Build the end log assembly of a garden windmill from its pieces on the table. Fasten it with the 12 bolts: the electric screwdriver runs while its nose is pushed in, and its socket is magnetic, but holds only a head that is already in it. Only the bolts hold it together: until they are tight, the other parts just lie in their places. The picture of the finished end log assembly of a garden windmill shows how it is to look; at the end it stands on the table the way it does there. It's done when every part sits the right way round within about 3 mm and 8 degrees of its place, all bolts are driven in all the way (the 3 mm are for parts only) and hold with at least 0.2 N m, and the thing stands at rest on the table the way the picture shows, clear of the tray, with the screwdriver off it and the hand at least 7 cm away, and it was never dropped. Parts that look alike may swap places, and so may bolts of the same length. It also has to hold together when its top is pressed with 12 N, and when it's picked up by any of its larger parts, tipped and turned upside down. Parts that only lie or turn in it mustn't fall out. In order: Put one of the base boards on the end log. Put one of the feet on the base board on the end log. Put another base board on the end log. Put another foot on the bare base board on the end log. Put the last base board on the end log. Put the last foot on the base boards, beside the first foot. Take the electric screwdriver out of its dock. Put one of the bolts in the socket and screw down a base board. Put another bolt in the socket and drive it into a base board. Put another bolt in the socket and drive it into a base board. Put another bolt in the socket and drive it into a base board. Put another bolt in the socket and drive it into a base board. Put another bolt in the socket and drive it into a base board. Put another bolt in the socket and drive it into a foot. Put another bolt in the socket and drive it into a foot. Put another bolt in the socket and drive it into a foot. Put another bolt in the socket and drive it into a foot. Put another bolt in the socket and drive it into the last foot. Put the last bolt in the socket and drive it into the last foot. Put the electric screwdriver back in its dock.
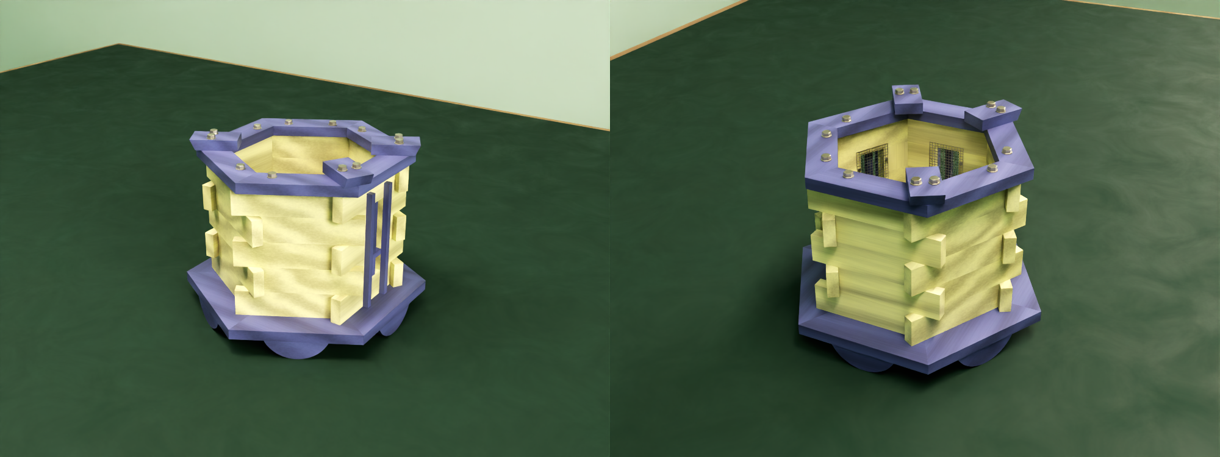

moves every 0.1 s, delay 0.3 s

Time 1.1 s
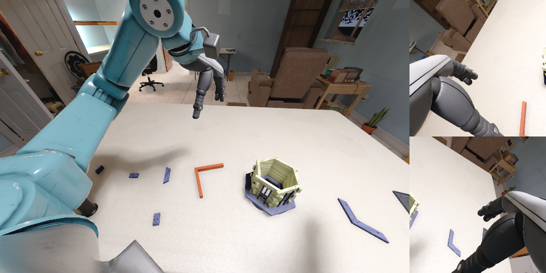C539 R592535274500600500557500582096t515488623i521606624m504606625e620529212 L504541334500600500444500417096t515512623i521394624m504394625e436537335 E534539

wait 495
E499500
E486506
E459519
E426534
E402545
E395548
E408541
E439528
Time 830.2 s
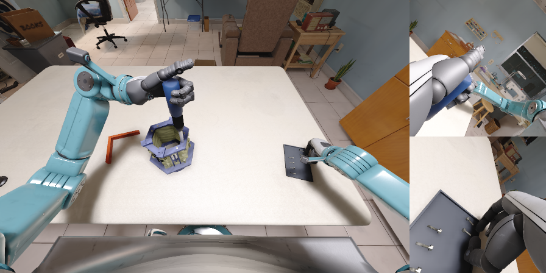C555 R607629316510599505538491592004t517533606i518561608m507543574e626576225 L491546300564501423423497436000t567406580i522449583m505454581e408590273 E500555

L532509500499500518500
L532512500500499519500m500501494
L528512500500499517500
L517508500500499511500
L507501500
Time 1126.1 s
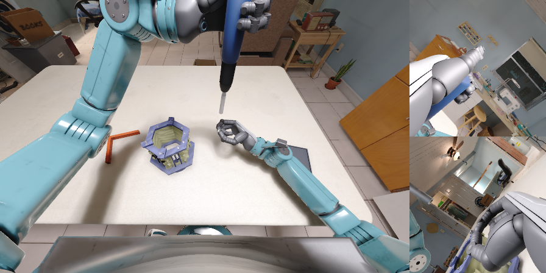C555 R510591317405481475475498597000t518541605i520553607m506545563e596603243 L521516305563499423423497437000t566405580i522453581m505454580e428567298 E500555

hold
hold
Rt500504498
hold
hold
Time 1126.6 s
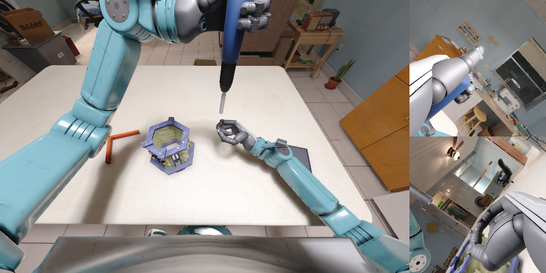C555 R510591317405481475475498597000t519541606i519553607m506545563e596603243 L521516305563499423423497437000t566405580i522453581m505454580e428567298 E500555

hold
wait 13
L499501499500501500500
L498504499500504500500
L496509498501508500500e502503500
L494514497501512500500e501501500
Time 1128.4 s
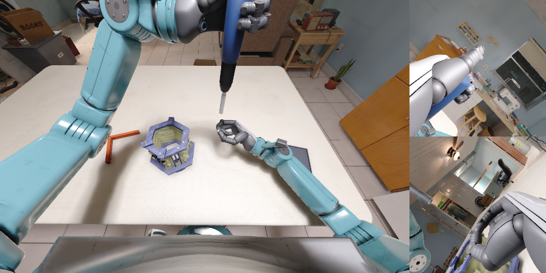C555 R510591317405481475475498597000t518541606i519553607m506545563e596603243 L521516305563499423423497437000t566405580i522453581m505454580e428568298 E500555

L493518497500514501500
L493519497500515501500
L495519497500513500500e508505499
L496518498501510500500
L497515499501507500500
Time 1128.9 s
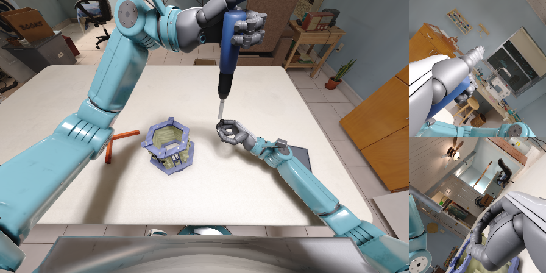C555 R510591317405481475475498597000t518541606i519553607m506545563e596603242 L518522303548498412412497452000t566405580i522453581m505454580e431570297 E500555

L498510500
L500505500
hold
hold
hold
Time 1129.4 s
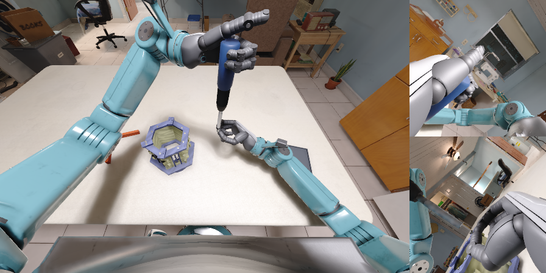C555 R510591317405481475475498597000t518541606i519553607m506545563e597603243 L515530303536498407407497464000t566405580i522453581m505454580e433572296 E500555

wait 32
R500499500
R500498499
hold
R500499500
hold
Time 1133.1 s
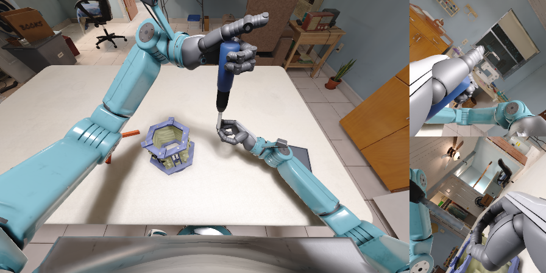C555 R510590317405481475475498597000t518541606i519553607m506545563e597603243 L515530303536498407407497464000t566405580i522453581m505454580e433572296 E500555

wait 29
R500499500
R500497500
R500496499
R500495499
R500495499
R500496500
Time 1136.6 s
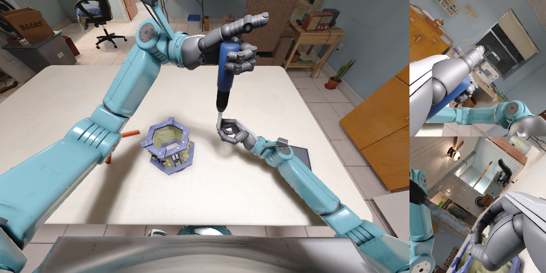C555 R510589317405481475475498597000t518541606i519553607m506545563e597602243 L515530303536498407407497464000t566405580i522453581m505454580e433572296 E500555

R499497500
hold
R500499501
R500499500
L500500500
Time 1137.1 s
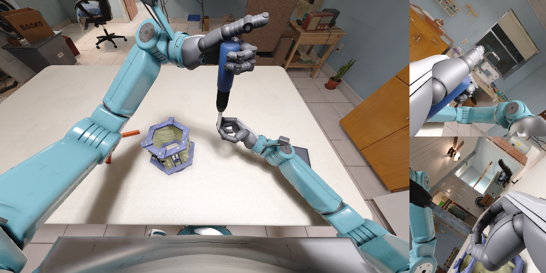C555 R510587317405481475475498597000t518541606i519553607m506545563e598602243 L515530303536498407407497464000t566405580i522453581m505454580e433572296 E500555

R500499499
hold
R501499500
hold
hold
R499499500
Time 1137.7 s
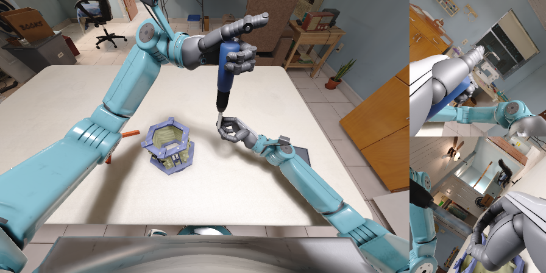C555 R510587317405481475475498597000t518541606i519553607m506545563e598602243 L515530303536498407407497464000t566405580i522453581m505454580e433572296 E500555

hold
R500500500
R500502500
R500504500
hold
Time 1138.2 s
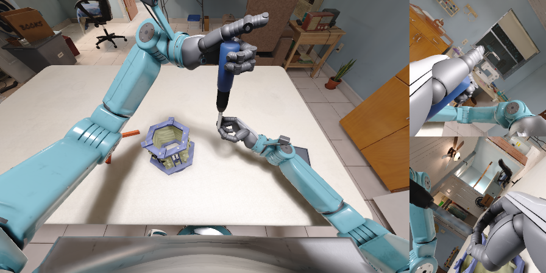C555 R510587317405481475475498597000t518541606i519553608m506545563e598602244 L515530303536498407407497464000t566405580i522453581m505454580e433572296 E500555

Lm500501496
hold
hold
Li500501495m500500495
hold
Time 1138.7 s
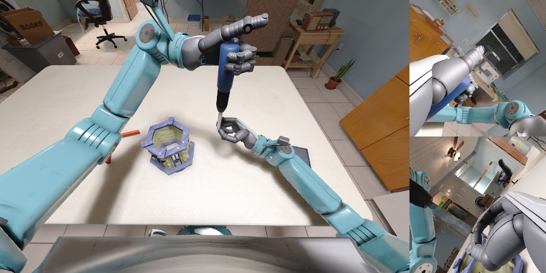C555 R510587317405481475475498597000t518541606i519553608m506545563e598602243 L516531303536498407407497464000t566405580i522453581m505454580e433572296 E500555

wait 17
Rt500505497
hold
hold
hold
hold
hold
hold
hold
hold
Rt500503498i500498499
Rt500501499i500499499
Rt500499500i500501500
Rt500498500
Rt500497500i500502500
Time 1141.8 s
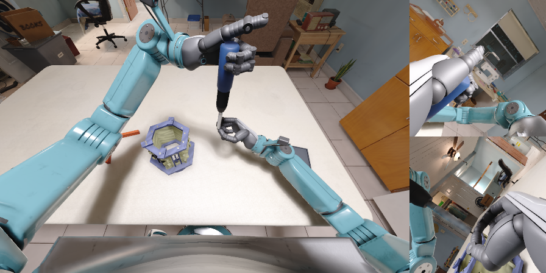C555 R510588317405481475475498597000t518541606i519553608m506545563e598602243 L515530303536498407407497464000t566405580i522453581m505454580e433572296 E500555

Rt500496500i500504500m500499502
Rm500499506
Rm500498507
Rt500497500i499503500m500499507
Rt500497500i499503500m500500505
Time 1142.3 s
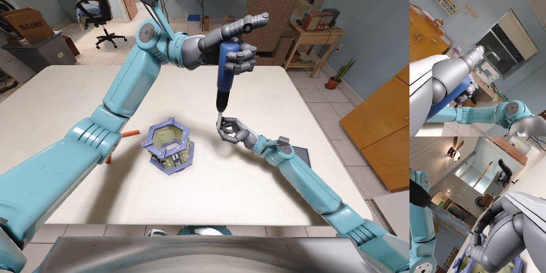C555 R510588317405481475475498597000t518537606i519557607m507544565e598602243 L515530303536498407407497464000t566405580i522453581m505454580e433572296 E500555

Rm500501504
hold
hold
R501502500 L500498500
R502503500 L499496499
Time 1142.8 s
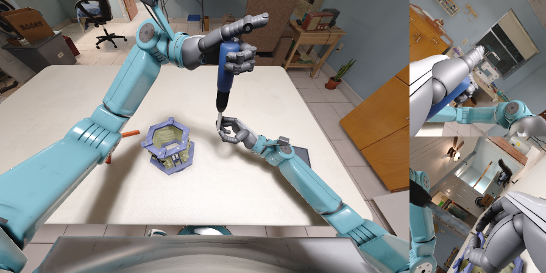C555 R510588317405481475475498597003t518534606i518561608m507543573e598602243 L515530303536498407407497464000t566405580i522453581m505454580e433572296 E500555

R505505501 L495494498501499500500
R508506501500498499500 L489494496501498500500
R513506501502494495500 L479496492501495500500
R518505500504489492500e518485517 L470499488501493500500
R522502499506484489500 L461503485501491501500
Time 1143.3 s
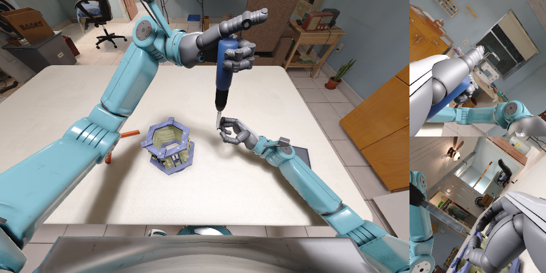C555 R512590317405481474474498597004t518534606i518561608m507544574e598602243 L513529302537498407407497463000t566405580i522453581m505454580e431572296 E500555

R526499499507480486500 L455506483500490501500
R529497499509477484500 L452507482500489500500
R529497498511476484500 L453507482501490500500m500500496e450509461
R528497498513475485500 L458508483501491500500
R528498497514475486500 L465509486501493500500
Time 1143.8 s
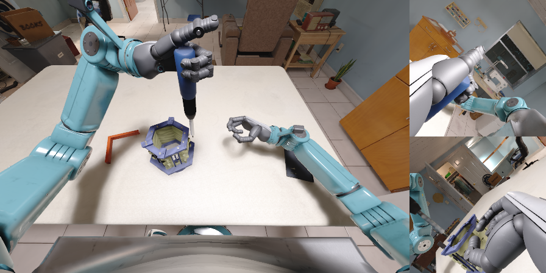C555 R523591316414502450450496586004t518534606i518561608m507544574e606594252 L496530295551499414414497449000t566405580i522453581m505454580e414578287 E500555

R527498496515475488500 L476509490501495500500
R526498495516475490500 L486508494501497501500
R525500494518475491500 L494506497
R525503494518476492500 L498504499
R524507495519476494500
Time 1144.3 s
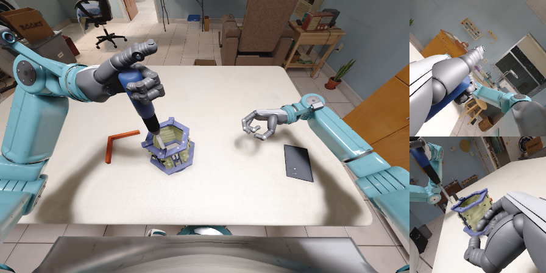C555 R541592313451539422414495551004t518534606i518561608m507544574e608580272 L478535288564499423423497436000t566405580i522453581m505454580e392582266 E500555

R522512495519475496500e499485513
R520516494519475498500e504481511 L500500500
R520518494519475500500e509479507
R520519494519476502500e510482503
R520519493519476503500e510486499
